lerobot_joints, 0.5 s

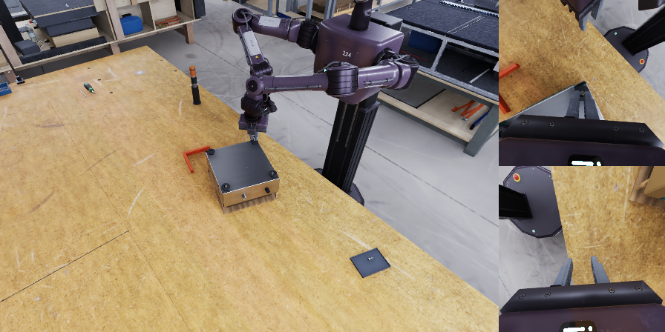R joints 102 56 -125 129 -67 -9 -109, 336 -220 844, -1 0 -100, 100 -4 -1, 34. L joints 101 -4 -113 66 -65 35 25, 485 -99 923, -21 -18 -96, -64 77 0, 8. Torso joints 716. Base. Camera 1139 682 1748, -45 -56 -70, -78 63 0
{"right_j1.pos": 102.2, "right_j2.pos": 56.2, "right_j3.pos": -124.6, "right_j4.pos": 128.9, "right_j5.pos": -66.6, "right_j6.pos": -9.4, "right_j7.pos": -109.1, "right_grip.pos": 31, "left_j1.pos": 101.5, "left_j2.pos": -4.4, "left_j3.pos": -112.9, "left_j4.pos": 66.0, "left_j5.pos": -65.2, "left_j6.pos": 34.6, "left_j7.pos": 24.5, "left_grip.pos": 8, "t1.pos": 716.1, "forward.pos": 0.0, "left.pos": 0.0, "turn_left.pos": 0.0}

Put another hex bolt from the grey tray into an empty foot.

{"right_j1.pos": 102.2, "right_j2.pos": 56.1, "right_j3.pos": -124.6, "right_j4.pos": 128.8, "right_j5.pos": -66.6, "right_j6.pos": -9.3, "right_j7.pos": -109.1, "right_grip.pos": 31, "left_j1.pos": 100.4, "left_j2.pos": -4.7, "left_j3.pos": -113.3, "left_j4.pos": 65.6, "left_j5.pos": -64.7, "left_j6.pos": 33.9, "left_j7.pos": 24.5, "left_grip.pos": 6, "t1.pos": 716.1, "forward.pos": 0.0, "left.pos": 0.0, "turn_left.pos": 0.0}
